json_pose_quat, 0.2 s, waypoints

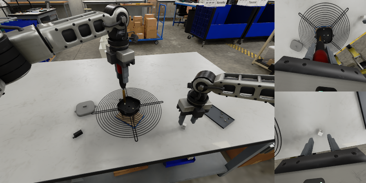R 442 -217 823, -1 0 -100, 15 -99 0, 47. L 531 60 991, 0 -1 -100, -77 -64 0, 35. Base. Head 0 40. Camera 125 0 1257, 77 0 -64, 0 -100 0
{"right": {"position": [0.442, -0.217, 0.823], "rotation": [0.001, -0.997, -0.076, 0.003], "gripper": 0.047}, "left": {"position": [0.531, 0.060, 0.991], "rotation": [0.003, 0.905, -0.425, 0.002], "gripper": 0.035}, "base": [0.000, 0.000, 0.000], "head": [0.000, 0.697]}

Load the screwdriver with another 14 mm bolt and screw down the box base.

{"left": {"position": [0.531, 0.060, 0.990], "gripper": 0.025}, "head": [-0.002, 0.697]}
